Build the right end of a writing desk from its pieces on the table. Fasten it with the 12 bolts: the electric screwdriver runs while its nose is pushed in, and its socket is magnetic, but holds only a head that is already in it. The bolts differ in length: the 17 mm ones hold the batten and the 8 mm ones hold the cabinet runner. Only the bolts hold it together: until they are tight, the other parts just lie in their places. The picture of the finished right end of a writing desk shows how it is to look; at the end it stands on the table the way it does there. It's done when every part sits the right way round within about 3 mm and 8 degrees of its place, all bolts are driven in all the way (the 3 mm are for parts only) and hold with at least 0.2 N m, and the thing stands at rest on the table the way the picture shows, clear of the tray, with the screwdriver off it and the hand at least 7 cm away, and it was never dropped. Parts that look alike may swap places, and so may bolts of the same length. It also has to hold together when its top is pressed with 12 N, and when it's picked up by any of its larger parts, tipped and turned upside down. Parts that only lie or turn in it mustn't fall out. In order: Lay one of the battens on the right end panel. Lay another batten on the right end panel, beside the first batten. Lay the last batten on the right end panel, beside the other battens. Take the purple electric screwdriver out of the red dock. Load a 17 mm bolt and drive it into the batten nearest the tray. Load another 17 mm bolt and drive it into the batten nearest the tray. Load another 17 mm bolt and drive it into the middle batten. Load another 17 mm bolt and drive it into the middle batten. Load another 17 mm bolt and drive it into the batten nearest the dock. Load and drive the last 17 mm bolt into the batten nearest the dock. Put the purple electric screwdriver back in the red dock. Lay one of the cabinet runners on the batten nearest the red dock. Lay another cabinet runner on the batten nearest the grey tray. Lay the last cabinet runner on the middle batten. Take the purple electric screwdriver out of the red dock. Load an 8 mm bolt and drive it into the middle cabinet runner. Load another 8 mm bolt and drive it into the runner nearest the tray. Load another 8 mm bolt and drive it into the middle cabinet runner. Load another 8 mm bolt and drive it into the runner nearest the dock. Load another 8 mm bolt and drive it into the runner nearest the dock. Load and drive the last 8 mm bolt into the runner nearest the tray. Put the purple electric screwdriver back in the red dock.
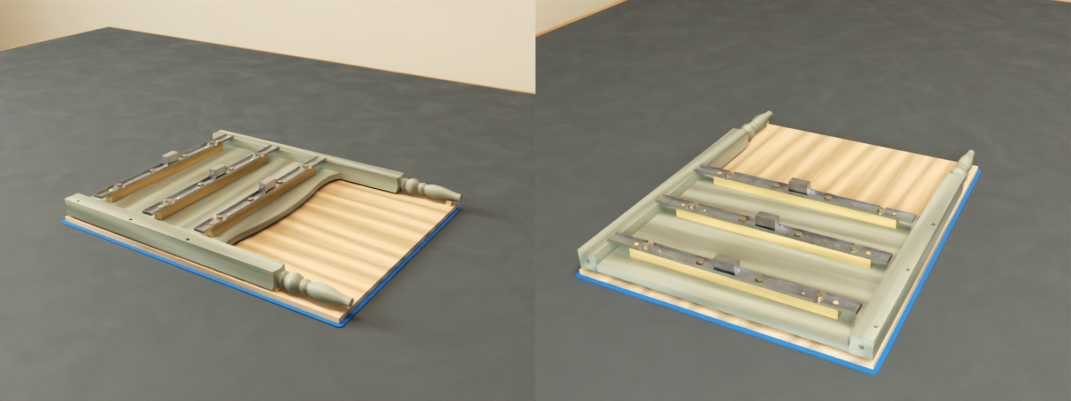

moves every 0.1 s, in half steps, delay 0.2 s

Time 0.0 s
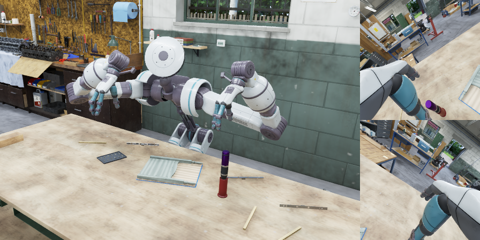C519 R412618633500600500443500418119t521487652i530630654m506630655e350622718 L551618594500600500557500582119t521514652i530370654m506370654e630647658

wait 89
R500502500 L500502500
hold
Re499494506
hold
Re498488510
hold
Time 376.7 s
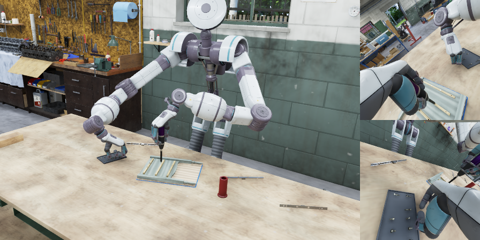C519 R414706671500600500598500518000t524544633i527573636m509554593e416627765 L478667652502600503573496569023t520470653i533427654m509425654e609635661

hold
hold
hold
Le490550537
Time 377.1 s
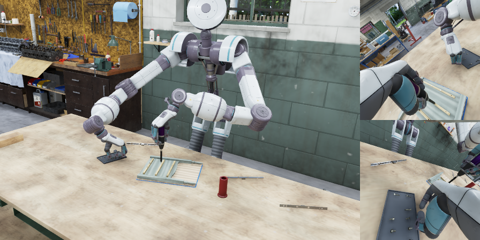C519 R414706671500600500598500518000t524544633i527573636m509554593e416627765 L478667652502600503573496569023t520470653i533427654m509425654e609635661

hold
hold
L499496497
L500496500
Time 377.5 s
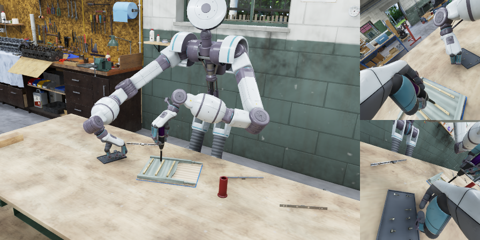C519 R414706671500600500598500518000t524544633i527573636m509554593e415627765 L478667652502600503573496569023t520470653i533427654m509425654e607641666

L501494498
hold
L499498497
L500504500
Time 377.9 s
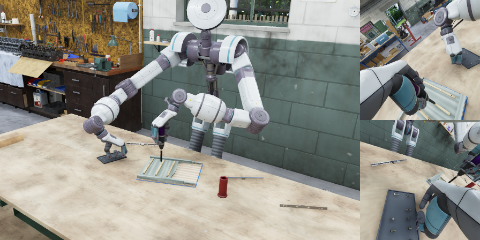C519 R414706671500600500598500518000t524544633i527573636m509554593e416627765 L478667652503600503573496569023t520470653i533427654m509425654e607641666

L500508500t505463487
R500500500 L500498500
hold
hold
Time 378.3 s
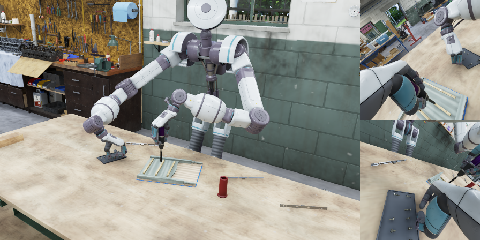C519 R414706671500600500598500518000t524544633i527573636m509554593e416627765 L478667652502600503573497569023t520470653i533427654m509425654e607641666

hold
hold
hold
hold
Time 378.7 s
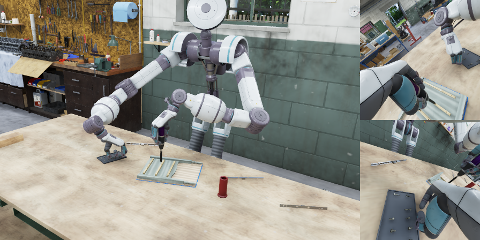C519 R414706671500600500598500518000t524544633i527573636m509554593e416627765 L478667652503600503573496569023t521470653i533427654m509426654e607641666

hold
Li497516494
L501500503
L500500500
hold
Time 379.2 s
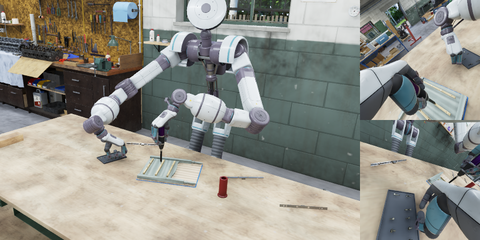C519 R414706671500600500598500518000t524544633i527573636m509554593e416627765 L478667652502600503573496569023t521470653i533427654m509426654e607641666

hold
hold
hold
L501500503
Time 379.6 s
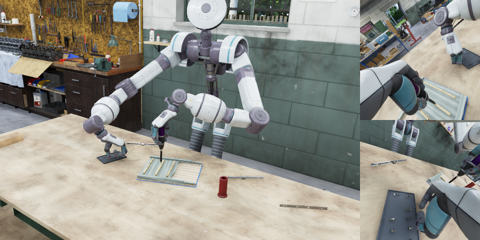C519 R414706671500600500598500518000t524544633i527573636m509554593e416627765 L478667652502600503573496569023t521470653i533427654m509426654e607641666

hold
L500500500
hold
hold
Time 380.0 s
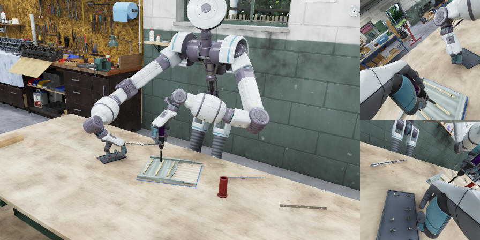C519 R414706671500600500598500518000t524544633i527573636m509554593e416627765 L478667652502600502573497569023t521470653i533427654m509425654e607641666

hold
hold
Le489542534
hold
hold
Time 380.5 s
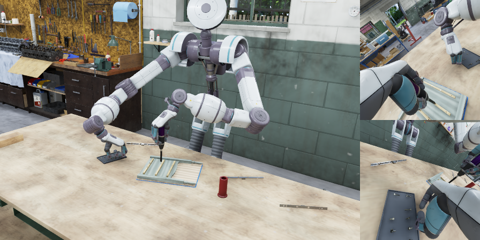C519 R414706671500600500598500518000t524544633i527573636m509554593e416626765 L478667652502600503573497569023t521470653i533427654m509425654e606644668

L501498498
hold
L500496500
hold
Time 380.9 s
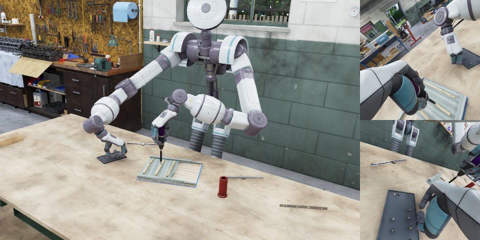C519 R414706671500600500598500518000t524544633i527573636m509554593e416627765 L478667652502600503573496569023t521470653i533427654m509426654e606647670

L502494501
hold
L503498499
L502502501
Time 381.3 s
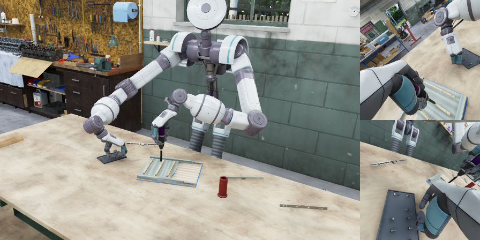C519 R414706671500600500598500518000t524544633i527573636m509554593e416627765 L478666652502600503573496569023t521470653i533427654m509425654e606646670

L502506501t503463487
L502508501
L500498500
hold
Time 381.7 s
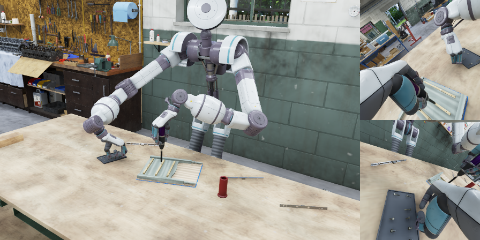C519 R414705671500600500598500518000t524544633i527573636m509554593e416626765 L478667652502600502573497569023t521470653i533427654m509426654e606647670

hold
L500498500
hold
hold
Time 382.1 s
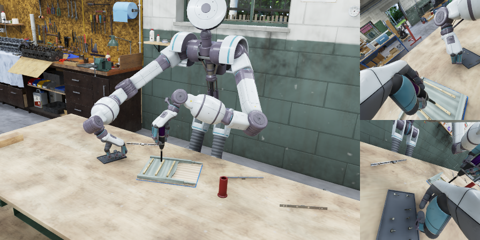C519 R414706671500600500598500518000t524544633i527573636m509554593e416627765 L478667652502600503573496569023t521470653i533427654m509425654e606647670

Li497516494
hold
L501498503
L501500503
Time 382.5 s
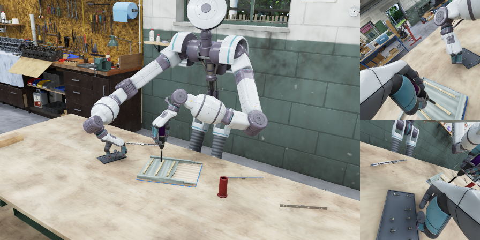C519 R414706671500600500598500518000t524544633i527573636m509554593e416627765 L478667652502600503573496569023t521470653i533427654m509425654e606647670

L500502500
L499502497
R500500500
L500500500
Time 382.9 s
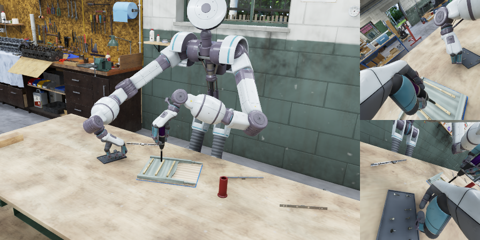C519 R414705671500600500598500518000t524544633i527573636m509554593e416626765 L478667652502600503573497569023t521470653i533427654m509426654e606647670

hold
L501500503
hold
L500498500
hold
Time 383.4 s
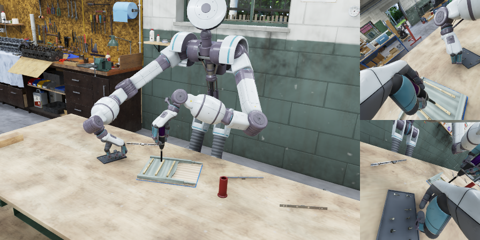C519 R414706671500600500598500518000t524544633i527573636m509554593e416627765 L478667652502600503573496569023t521470653i533427654m509425654e606647670

hold
hold
hold
Le488534532
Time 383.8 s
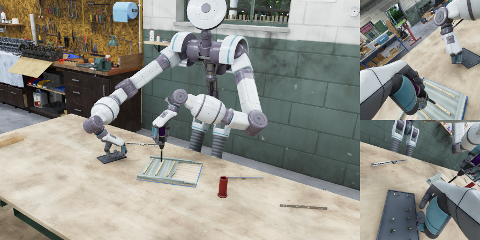C519 R414706671500600500598500518000t524544633i527573636m509554593e416627765 L478667652502600503573496569023t521470653i533427654m509425654e606647670

hold
hold
hold
L501498498
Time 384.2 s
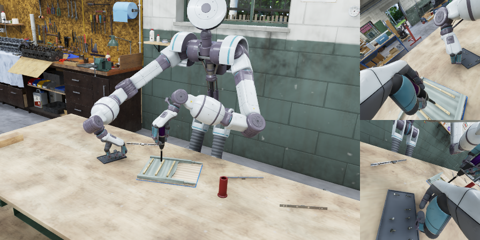C519 R414706671500600500598500518000t524544633i527573636m509554593e416626765 L478667652502600503573496569023t521470653i533427654m509425654e604651674

L500494500i497515494
hold
L497496501
L498500499
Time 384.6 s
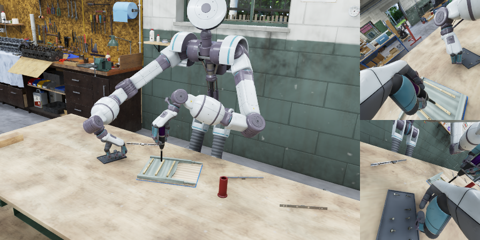C519 R414706671500600500598500518000t524544633i527573636m509554593e416626765 L478666652502600503573496569023t521470653i533427654m509425654e604651674

L498502499
L498504499
L500508500
L502512501
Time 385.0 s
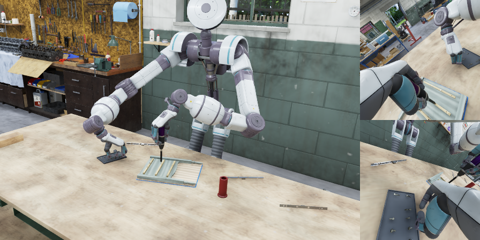C519 R414705671500600500598500518000t524544633i527573636m509554593e416626765 L478667652502600503573496569023t521470653i532427654m509426654e604651674

L500496500
hold
hold
Lt503463487
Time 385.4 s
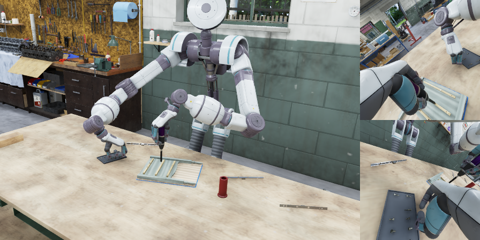C519 R414706671500600500598500518000t524544633i527573636m509554593e416626765 L478667652502600503573496569023t521470653i532427654m509425654e604651674

hold
hold
hold
L500492500
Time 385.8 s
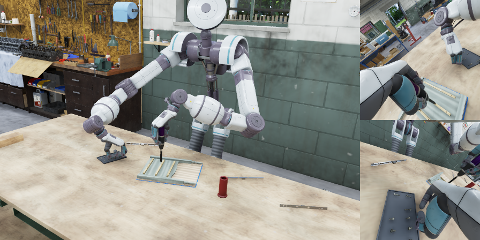C519 R414705671500600500598500518000t524544633i527573636m509554593e416626765 L478667652502600503573496569023t521470653i532427654m509425654e604651674

L500488500
L501482503
L499478506497500501500
hold
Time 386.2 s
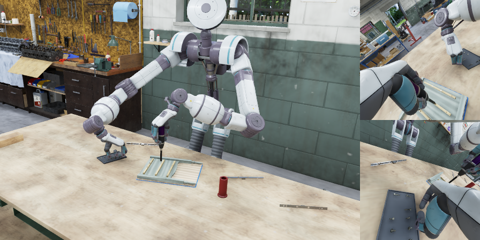C519 R413706671500600500598500518000t524544633i527573636m509554593e416626765 L478665652502600503573496569023t521470653i532427654m509425654e603651674

L499492502
R500500500
hold
hold
hold
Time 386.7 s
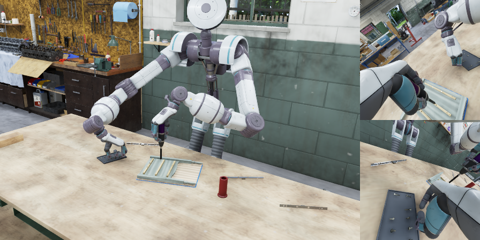C519 R413705671500600500598500518000t524544633i527573636m509554593e416626765 L477663652502600501573498569023t521470653i532427654m509425654e603650674

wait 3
Lt502463486
Lt502463487
hold
hold
L503500503
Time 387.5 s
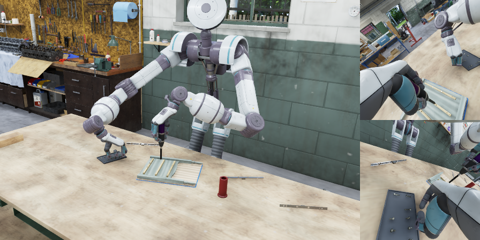C519 R413705671500600500598500518000t524544633i527573636m509554593e416626765 L478663652502600502573498569023t520470652i532427654m509425654e603650674

L505504504
L505508502i498514495
L504508502
L502506501
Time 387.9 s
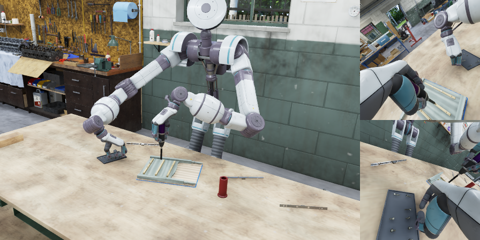C519 R413705671500600500598500518000t524544633i527573636m509554593e416626765 L478664653502600501573498569023t520470652i532427654m509425654e604651674

L500504500
hold
hold
hold
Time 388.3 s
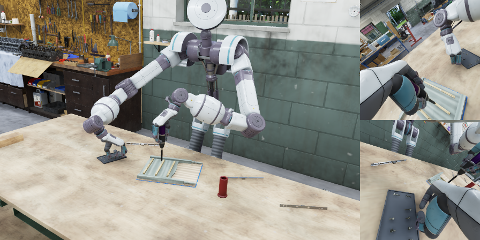C519 R413705671500600500598500518000t524544633i527573636m509554593e416626765 L478666653502600501573498569023t520470652i533427654m509425655e604651675

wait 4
Lt503463487
hold
hold
L502500501
L502504501
L500506500
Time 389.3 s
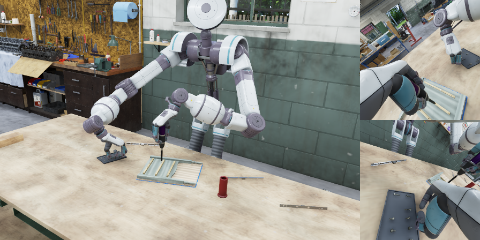C519 R413705671500600500598500518000t524544633i527573636m509554593e416626765 L478666653502600502573498569023t520470652i533427654m509425655e604651675

L499506502
L499508502
L500498500
hold
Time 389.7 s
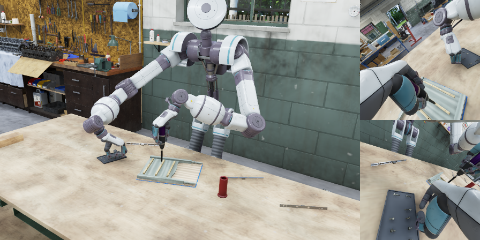C519 R414705671500600500598500518000t524544633i527573636m509554593e416626764 L478667653502600501573498569023t520470652i533427654m509425654e605652675

hold
hold
hold
hold
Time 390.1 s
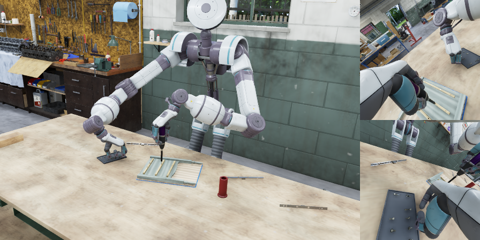C519 R413706671500600500598500518000t524544633i527573636m509554593e416626765 L478667653502600502573497569023t520470652i533427654m509425655e605652675

hold
hold
hold
hold
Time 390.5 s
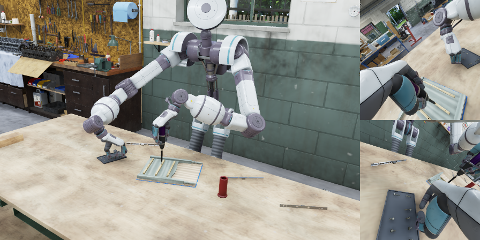C519 R413705671500600500598500518000t524544633i527573636m509554593e416626765 L478667653502600502573498569023t520470652i533427654m509425655e605652675

L502496501
hold
L500494500t504463487
L498494499
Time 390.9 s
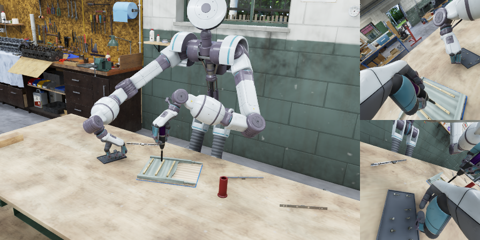C519 R413705671500600500598500518000t524544633i527573636m509554593e416626765 L479667653502600502573498569023t520470652i533427654m509425655e605652675

hold
L499498497
L499498497
L499498497
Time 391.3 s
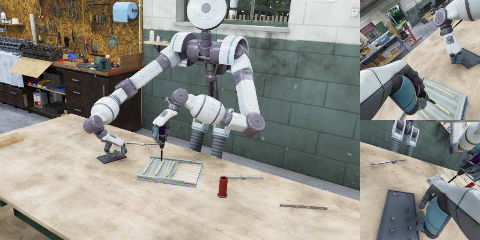C519 R413705671500600500598500518000t524544633i527573636m509554593e416626765 L478666653502600502573498569023t521470653i533427654m509425655e604651675

hold
L501502498
L500506500
L500508500
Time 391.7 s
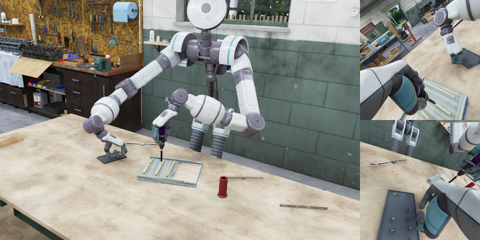C519 R413705671500600500598500518000t524544633i527573636m509554593e416626765 L478666652502600502573498569023t521470653i533427654m509425655e604651675

L500508500
L500508500
L500508500
hold
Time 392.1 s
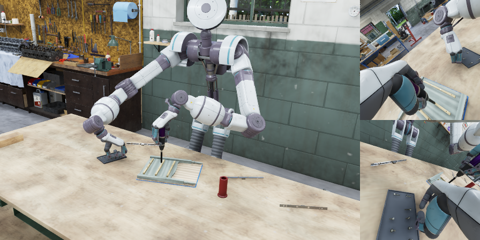C519 R413705671500600500598500518000t524544633i527573636m509554593e416626765 L478669652502600502573497569023t521470653i533427654m509425655e605652675

L500498500
hold
hold
hold
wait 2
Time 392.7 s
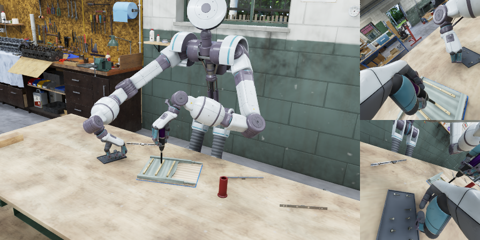C519 R413705671500600500598500518000t524544633i527573636m509554593e416626765 L478669652502600502573497569023t521470652i533427654m509425654e605652676

hold
hold
L500502500
L500506500
hold
L500506500
L500506500
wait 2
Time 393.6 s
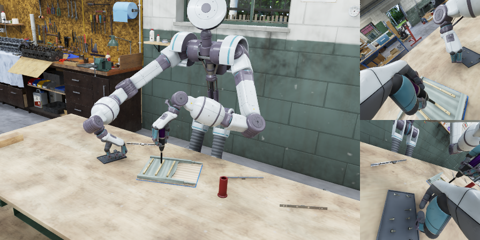C519 R414705671500600500598500518000t524544633i527573636m509554593e416626764 L478670652502600501573498569023t521470652i533427654m509425654e605652676

L501506498
hold
hold
L500504500
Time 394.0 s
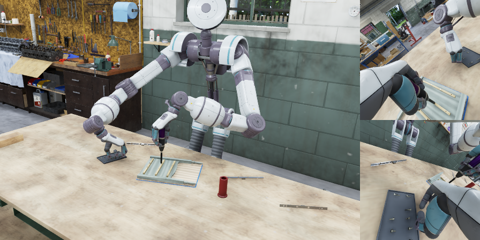C519 R414706671500600500598500518000t524544633i527573636m509554593e416626765 L478670652502600502573497569023t521470653i533427654m509425654e605652676

L500504500
hold
L500506500
hold
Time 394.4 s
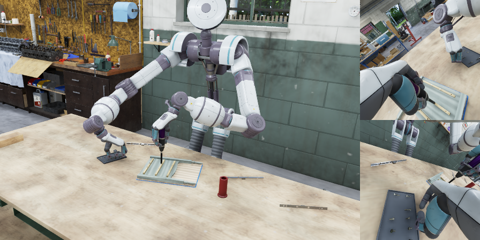C519 R414705671500600500598500518000t524544633i527573636m509554593e416626765 L478670652502600502573497569023t521470652i533427654m509425654e605652676

hold
hold
hold
Lt502463487
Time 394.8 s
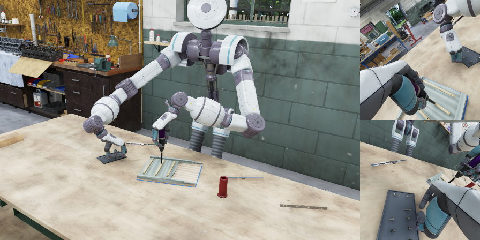C519 R414705671500600500598500518000t524544633i527573636m509554593e416626765 L478670652502600501573497569023t522470653i533426654m509426654e605652676

L502504501502500501500
Lt498463487i498516494
hold
Lt500463487e479546547
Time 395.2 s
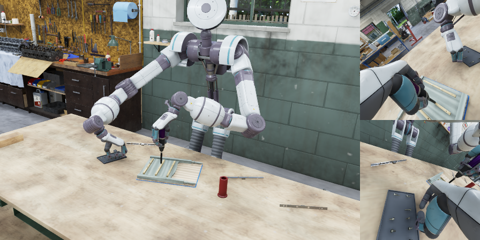C519 R414705671500600500598500518000t524544633i527573636m509554593e416626764 L479670652502600501572498569023t523470653i533426654m509425654e605652676

Li498514495
L499510502
hold
hold
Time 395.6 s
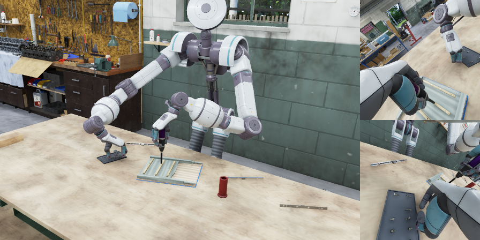C519 R413705671500600500598500518000t524544633i527573636m509554593e415627765 L478670652502600501572497569023t520470652i534427654m509425654e602658682

L501508498
Lt503463487
L500508500
hold
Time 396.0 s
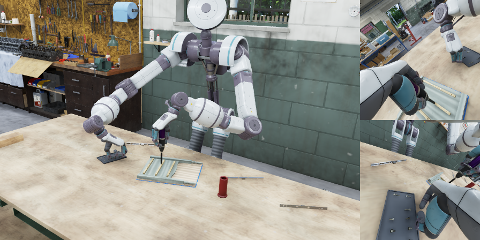C519 R414705671500600500598500518000t524544633i527573636m509554593e416626765 L478670652502600502572497569023t520470652i534427654m509425654e602658682

L502508501
hold
L500508500t504463487
hold
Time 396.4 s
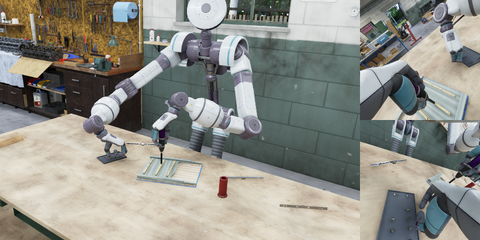C519 R414705671500600500598500518000t524544633i527573636m509554593e416626765 L478670652502600502572497569023t520470652i534427654m509425654e602658682

L500508500
hold
hold
hold
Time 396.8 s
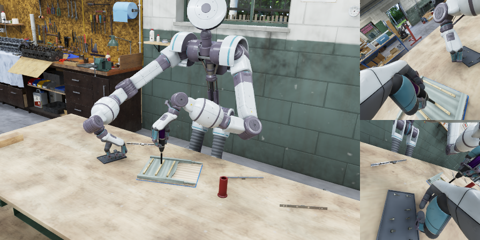C519 R414705671500600500598500518000t524544633i527573636m509554593e416626765 L478671652502600502572497569023t520470652i534427654m509425654e602658682

L500508500
hold
L502510501
Lt504463487
